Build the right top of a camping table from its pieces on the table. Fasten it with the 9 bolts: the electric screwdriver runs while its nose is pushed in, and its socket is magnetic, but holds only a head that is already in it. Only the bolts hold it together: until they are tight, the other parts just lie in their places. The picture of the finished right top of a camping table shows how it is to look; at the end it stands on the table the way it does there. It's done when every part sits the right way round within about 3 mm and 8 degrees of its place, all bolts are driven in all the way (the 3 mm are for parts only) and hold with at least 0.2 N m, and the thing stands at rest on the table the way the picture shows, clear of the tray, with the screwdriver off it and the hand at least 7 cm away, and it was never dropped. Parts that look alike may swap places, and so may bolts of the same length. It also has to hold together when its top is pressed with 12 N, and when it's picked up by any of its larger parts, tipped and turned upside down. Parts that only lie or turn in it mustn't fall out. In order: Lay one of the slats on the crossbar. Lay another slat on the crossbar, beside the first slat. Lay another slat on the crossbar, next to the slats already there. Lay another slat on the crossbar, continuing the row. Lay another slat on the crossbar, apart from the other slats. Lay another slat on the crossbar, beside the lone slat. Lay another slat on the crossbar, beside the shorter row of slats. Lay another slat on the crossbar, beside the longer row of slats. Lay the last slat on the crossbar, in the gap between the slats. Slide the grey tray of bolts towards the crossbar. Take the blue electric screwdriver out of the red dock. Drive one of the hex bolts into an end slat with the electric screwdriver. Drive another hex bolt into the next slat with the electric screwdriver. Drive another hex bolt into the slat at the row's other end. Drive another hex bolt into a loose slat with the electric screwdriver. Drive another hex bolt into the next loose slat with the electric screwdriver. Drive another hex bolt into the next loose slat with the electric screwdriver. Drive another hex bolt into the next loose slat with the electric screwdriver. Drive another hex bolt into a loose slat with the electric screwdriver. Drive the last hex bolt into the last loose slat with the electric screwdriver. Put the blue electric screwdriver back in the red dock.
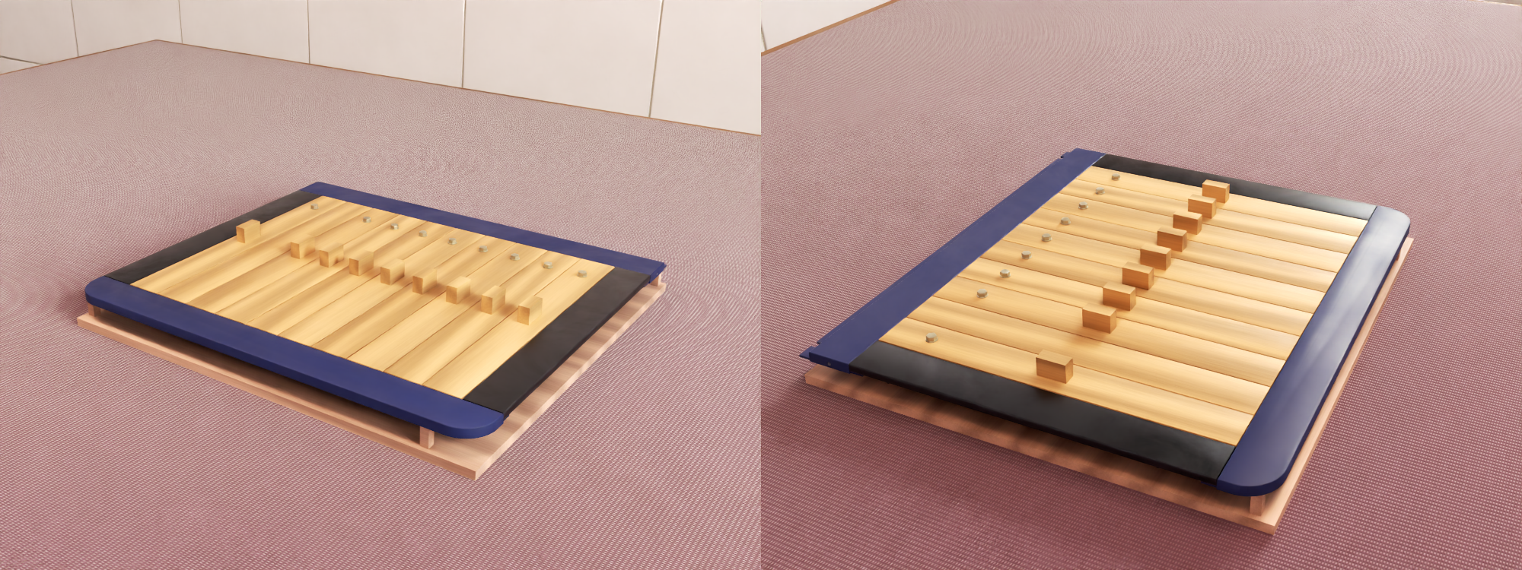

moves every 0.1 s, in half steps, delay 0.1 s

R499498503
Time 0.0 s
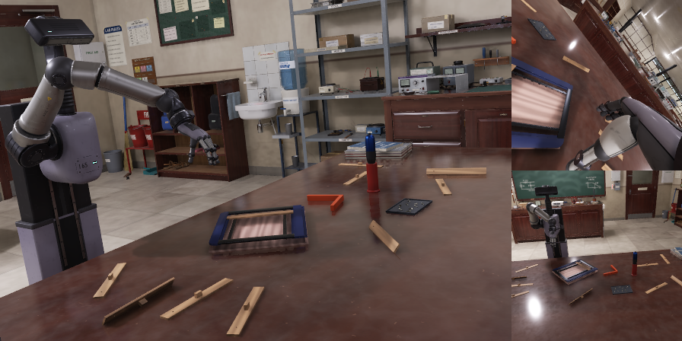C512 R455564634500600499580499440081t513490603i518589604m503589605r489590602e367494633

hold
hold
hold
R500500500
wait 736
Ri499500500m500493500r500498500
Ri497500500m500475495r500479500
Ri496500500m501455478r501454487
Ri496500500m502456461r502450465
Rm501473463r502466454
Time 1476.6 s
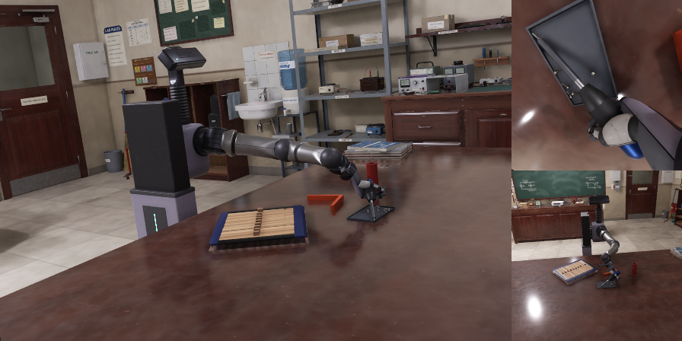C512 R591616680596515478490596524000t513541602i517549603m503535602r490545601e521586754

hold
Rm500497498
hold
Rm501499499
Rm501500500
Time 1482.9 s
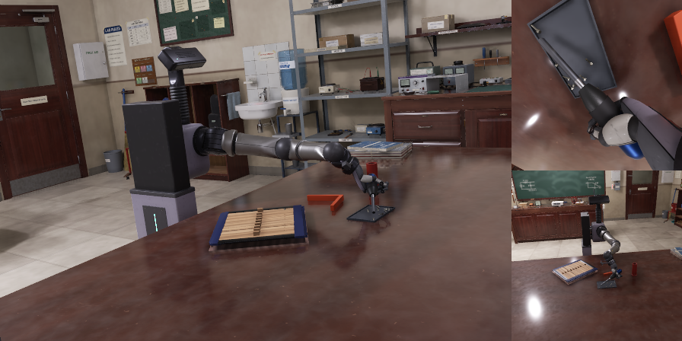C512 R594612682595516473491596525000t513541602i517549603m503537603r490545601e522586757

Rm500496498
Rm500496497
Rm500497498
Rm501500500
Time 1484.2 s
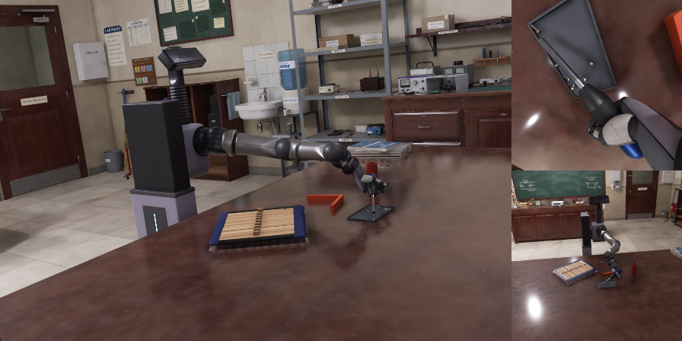C512 R594612682595516473491596525000t513541602i517549603m503537603r490545601e522586757

Rm500496498
Ri500494498
hold
Rm501501501
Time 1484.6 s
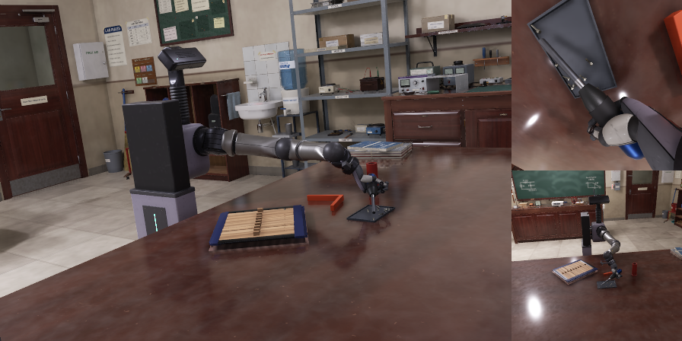C512 R594612682595516473491596525000t513541602i518549603m503536603r490545601e522586757

hold
Rm501500500
Rm500496498
Rm500495497
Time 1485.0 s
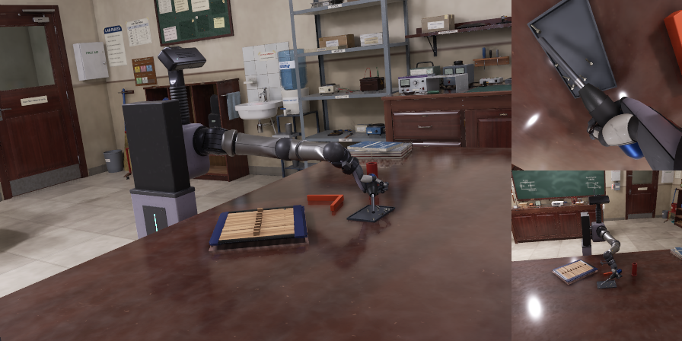C512 R594612682595516473491596525000t513541602i518549603m504537604r490545601e522586757

Rm500497498
Rm501501500
hold
Rm501500500
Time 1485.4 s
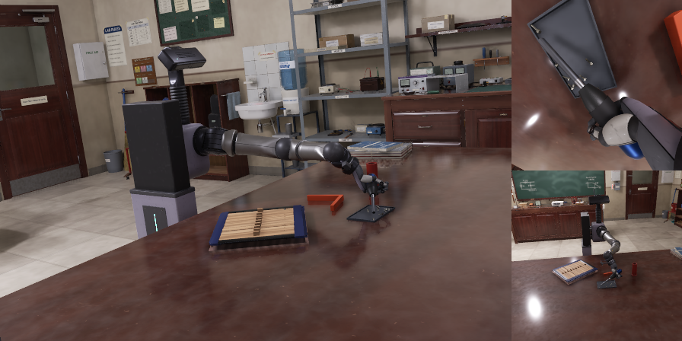C512 R594612682595516473491596525000t513541602i518549603m503537603r490545601e522586757

Rm500496498
Rm500495498
Rm500497499
Rm501500501
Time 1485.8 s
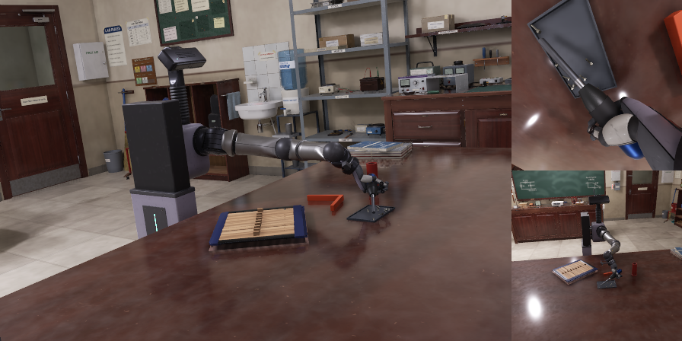C512 R594612682595516473491596525000t513541602i518549603m503536603r490545601e522586757

hold
Rm501499500
Rm500496498
Rm500495497
Rm501497498
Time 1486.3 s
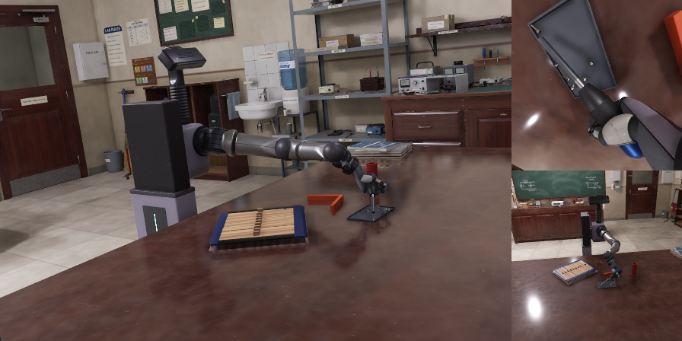C512 R594612682595516473491596525000t513541602i518549603m504537604r490545601e522586757

Rm501500500
Rm501499499
Rm500495497
hold
Rm500495497
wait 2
Rm500497498
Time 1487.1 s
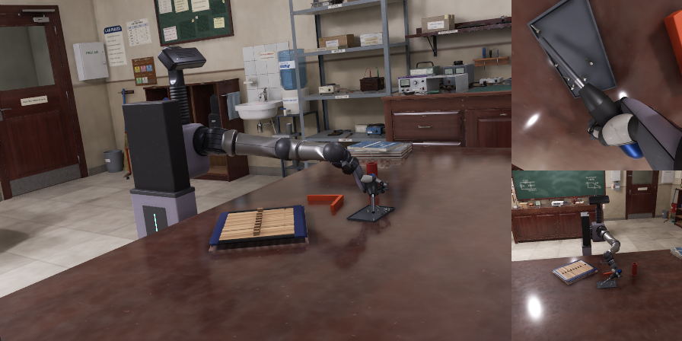C512 R594612682595516473491596525000t513541602i518549603m504536603r490545601e522586757

hold
Rm500498499
Rm500501501
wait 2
Rm501498499
hold
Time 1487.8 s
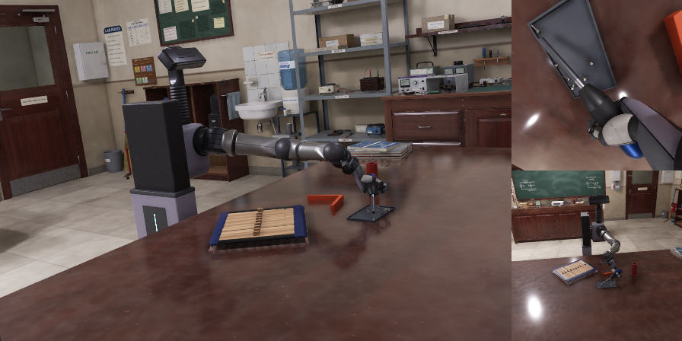C512 R594612682595516473491596525000t513541602i518549603m503537603r490545601e522586757

hold
Rm500496498
Rm500495497
Rm500497498
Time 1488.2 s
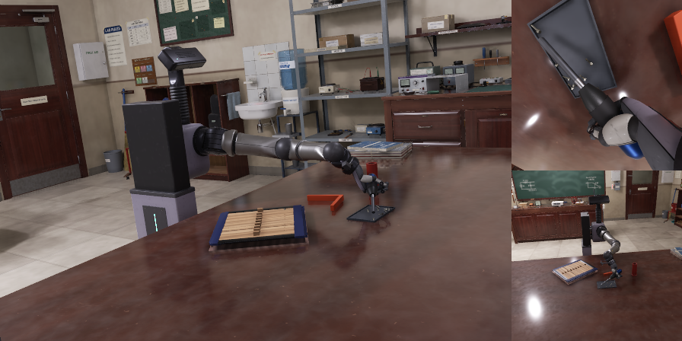C512 R594612682595516473491596525000t513541602i518549603m503536603r490545601e522586757

Rm500498499
Rm500496498
Rm500499500
Rm501500501
Ri500493498m501500500
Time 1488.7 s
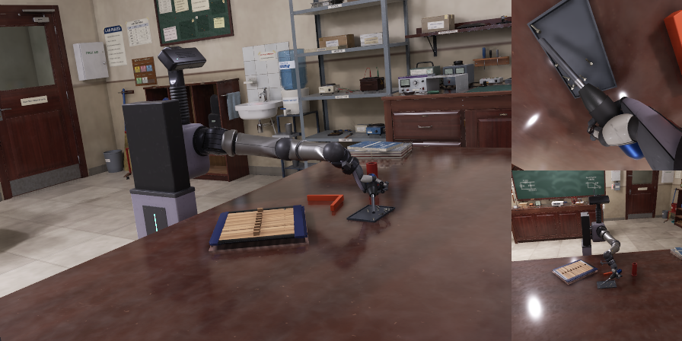C512 R594612682595516473491596525000t513541602i518549603m503536603r490545601e522586757

Rm501499499
Rm500496497
Ri499494498m500495497
Rm500497499
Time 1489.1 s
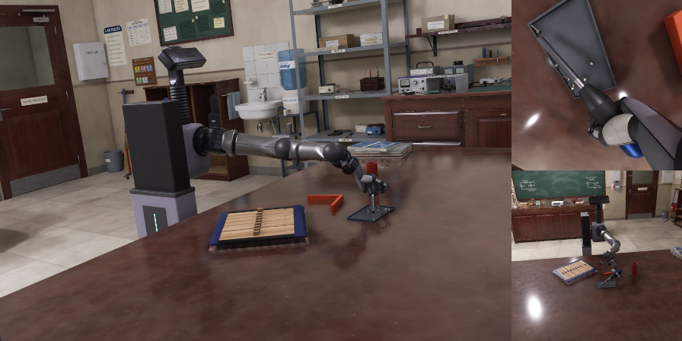C512 R594612682595516473491596525000t513541602i519549603m504536603r490545601e522586757

Rm501500500
R492502502498496501500m500497498
R483508503498490501500m500498499
R478516501498486501500m500497499
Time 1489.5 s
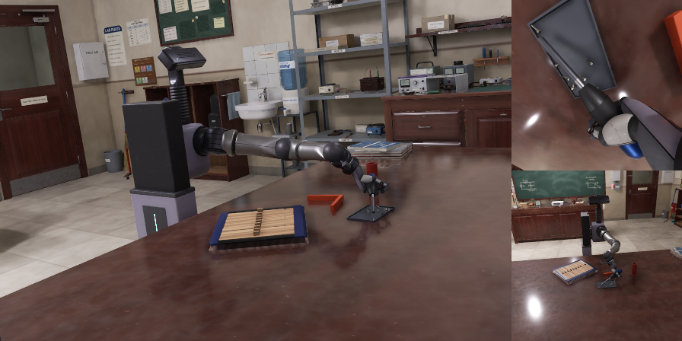C512 R593612682595516473491596525000t513541602i518549603m504536603r490545601e522586757

R478518501498486501500i500493497m501500500
R483518498498490501500m501500500
R487514498
R493508500m500496498
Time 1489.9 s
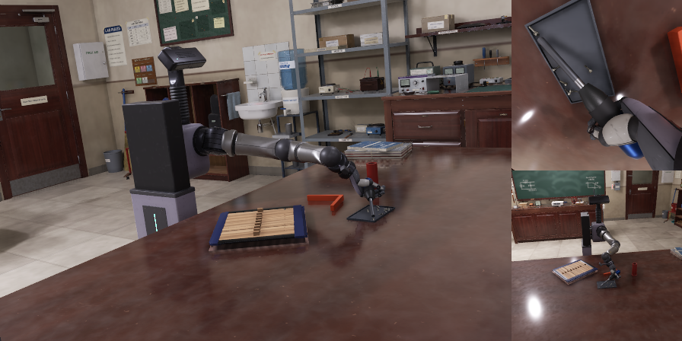C512 R591615682597515480489597524000t513541602i519548603m504537603r490545601e522586756

Ri499495498m500495497
Rm500497498
Rm500499500
Ri499494498m500496498
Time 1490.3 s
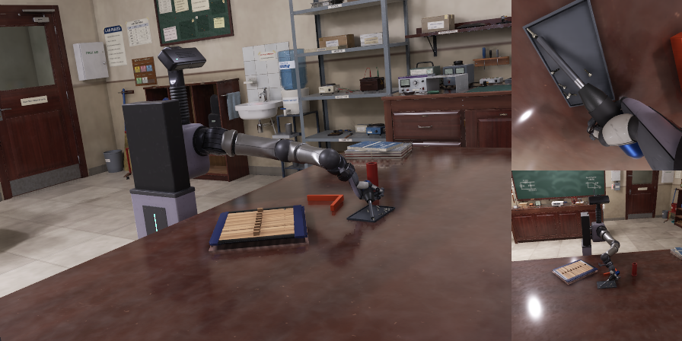C512 R590617682597516481489597523000t514541602i518549603m504536603r490545601e522587756

Rm501499500
hold
Rm500497498
Rm500495497
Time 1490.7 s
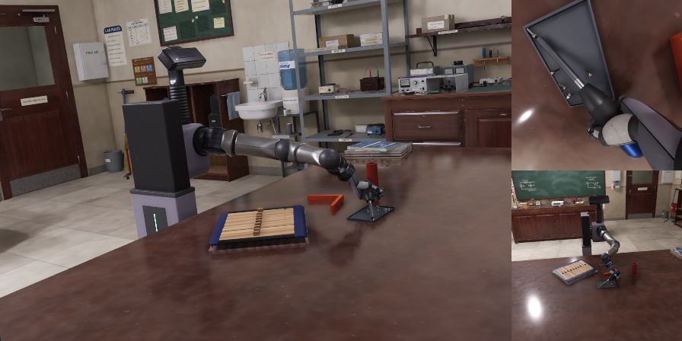C512 R590617682597516480489597523000t513541602i518549603m504536603r490545601e522587756

Rm500496498
Rm500499500
Rm500498499
Rm500499500
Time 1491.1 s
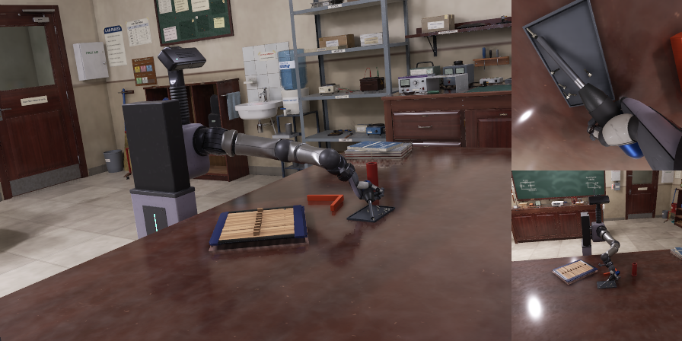C512 R590617682597516480489597523000t513541602i518549603m503536603r490545601e522587756

hold
Rm501500500
hold
Rm501498499
Rm500496498
Rm500495497
